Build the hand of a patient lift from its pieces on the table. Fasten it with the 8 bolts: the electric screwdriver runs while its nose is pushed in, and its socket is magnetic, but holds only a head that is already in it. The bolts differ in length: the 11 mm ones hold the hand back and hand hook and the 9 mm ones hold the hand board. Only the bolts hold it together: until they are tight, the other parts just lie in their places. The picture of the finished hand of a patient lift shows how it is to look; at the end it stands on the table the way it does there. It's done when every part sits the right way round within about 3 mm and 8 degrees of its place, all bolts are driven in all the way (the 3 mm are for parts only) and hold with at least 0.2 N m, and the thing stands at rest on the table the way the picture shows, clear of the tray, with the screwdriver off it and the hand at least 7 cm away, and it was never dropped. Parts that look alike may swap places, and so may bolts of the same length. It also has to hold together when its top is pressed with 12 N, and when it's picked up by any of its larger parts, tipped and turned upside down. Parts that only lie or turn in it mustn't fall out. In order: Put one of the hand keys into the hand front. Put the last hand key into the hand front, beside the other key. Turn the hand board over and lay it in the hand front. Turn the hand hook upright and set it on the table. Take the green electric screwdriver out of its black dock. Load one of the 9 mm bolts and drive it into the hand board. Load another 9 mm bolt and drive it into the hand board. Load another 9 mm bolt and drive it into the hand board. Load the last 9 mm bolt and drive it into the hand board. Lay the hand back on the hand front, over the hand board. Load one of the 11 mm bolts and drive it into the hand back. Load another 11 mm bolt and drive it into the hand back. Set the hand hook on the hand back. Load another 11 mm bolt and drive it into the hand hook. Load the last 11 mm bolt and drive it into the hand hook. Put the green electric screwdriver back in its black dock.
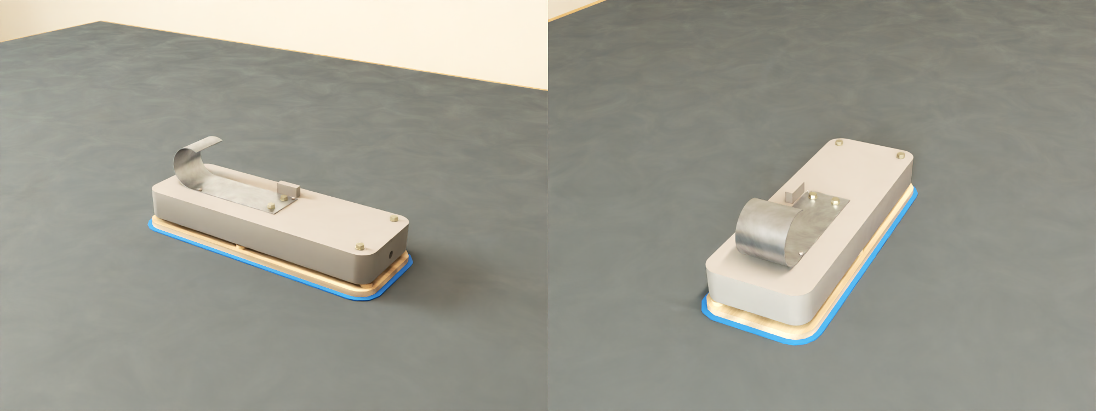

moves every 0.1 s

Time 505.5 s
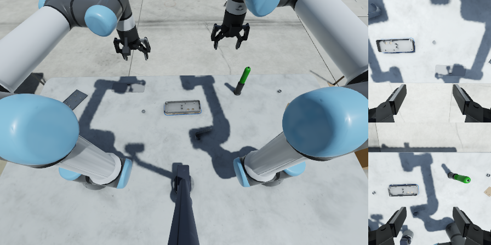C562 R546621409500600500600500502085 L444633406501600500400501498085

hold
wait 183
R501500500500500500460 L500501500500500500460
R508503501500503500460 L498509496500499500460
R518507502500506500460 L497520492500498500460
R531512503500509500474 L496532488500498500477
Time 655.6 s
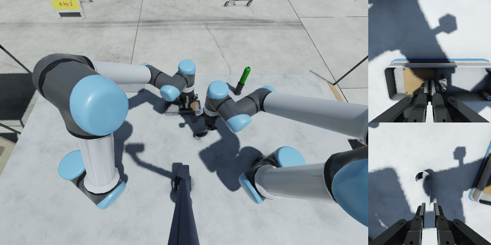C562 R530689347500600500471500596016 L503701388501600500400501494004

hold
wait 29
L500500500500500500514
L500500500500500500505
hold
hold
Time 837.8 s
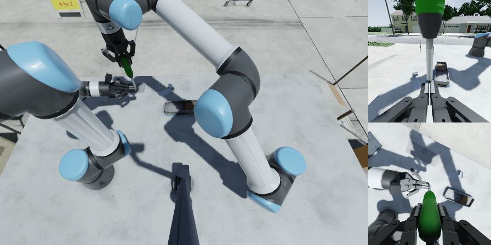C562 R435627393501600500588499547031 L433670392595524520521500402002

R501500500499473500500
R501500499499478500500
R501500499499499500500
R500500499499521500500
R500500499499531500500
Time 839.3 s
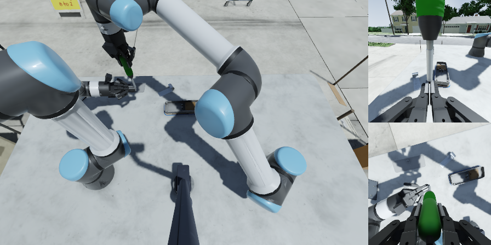C562 R435628393500600501599500484031 L432670392595524520521500402002

R500499499499462500500
R500499500499475500500
R501498500
hold
R501498499499500500500
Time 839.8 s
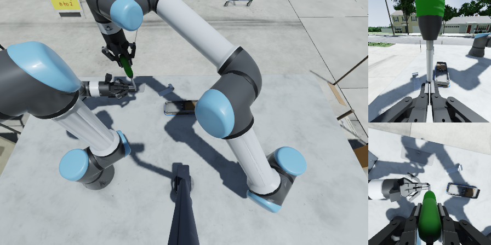C562 R435627393500600501598500521031 L432669392595523520521500402002

R500498499
hold
hold
hold
hold
hold
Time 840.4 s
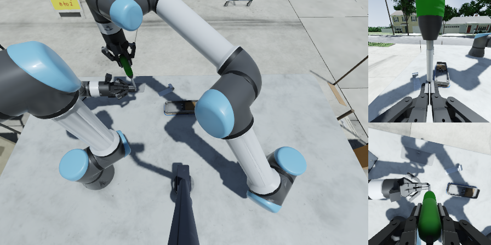C562 R435627393500600501598500521031 L432669392595523520521500402002

R500499499
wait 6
R501499500
hold
hold
R500499499
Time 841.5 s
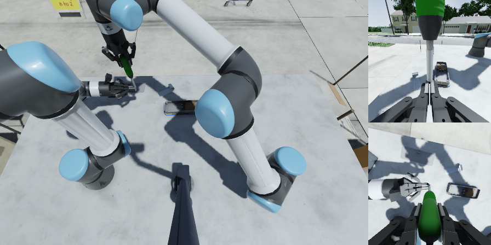C562 R435628393500600500598500521031 L433670392595523520521500402002

hold
hold
hold
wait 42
L500501501500500500514
hold
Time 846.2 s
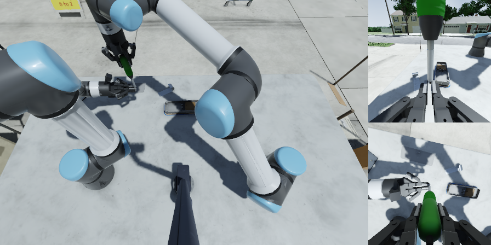C562 R435628392500600501598500521031 L432670392595523520521500402007

hold
L501500499500499500488
hold
L500500500
R500498500
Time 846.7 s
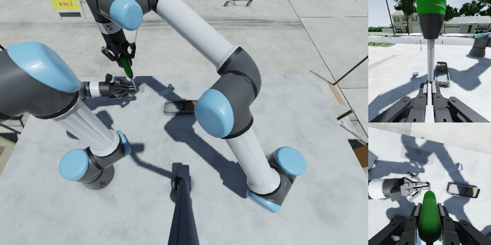C562 R435627392500600500598500521031 L433670392595523521522500402007

R500495500
R500492500
R501491500
R503492500
R508494500500498500500
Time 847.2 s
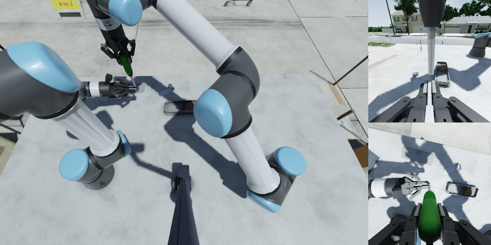C562 R436624392500600500598500521031 L433670392595523521522500402006

R517499499501495500500 L497499500
R529508499501492500500 L488497498500501500500
R538515499500490500500 L485497496500504502500
R545517501500489500500 L492501493499510507500
R547516502500489500500 L506506491498517513500
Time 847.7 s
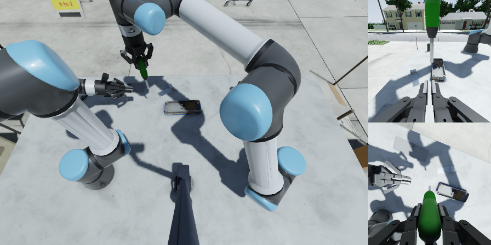C562 R455631392500600500593500538031 L429670390595530511512501401006

R546518502500489499500 L525511492499523519500
R545520502500489499500 L538515494500525524500
R545521502500489500500 L544518494503523527500
R547521501500489500500 L546520494507520529500
R546520500500489499500 L547520493511516529500
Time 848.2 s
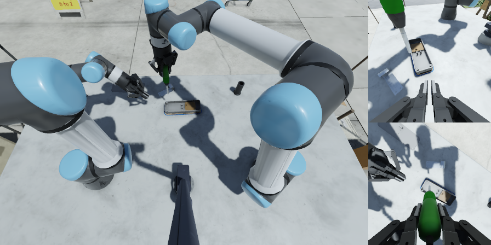C562 R480643393500600500583500556031 L450679387568570478469500405006

R545519500500489499500 L547519493515512528500
R545518500500489499500 L548519494520508525500
R540517500500490500500 L547518496524504520500
R531519500500492500500 L547519497526501515500
R520520499500495499500 L541520497524499509500
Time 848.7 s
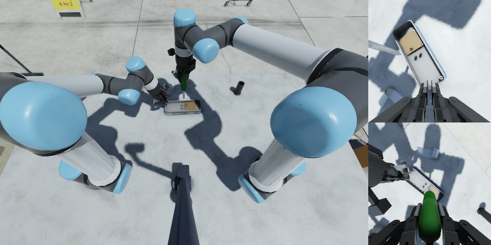C562 R500654393500600500571501570031 L476690384534594504455520413006

R510517499500497499500 L529522496518498504500
R503512500 L518523496512499501500
R500506501 L509521498507499499500
L504517499
R500499500 L500509500
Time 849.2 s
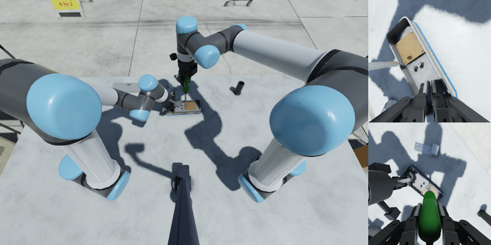C562 R502658393500600500570500572031 L484700383532593519456532416006

hold
hold
hold
L500500500
hold
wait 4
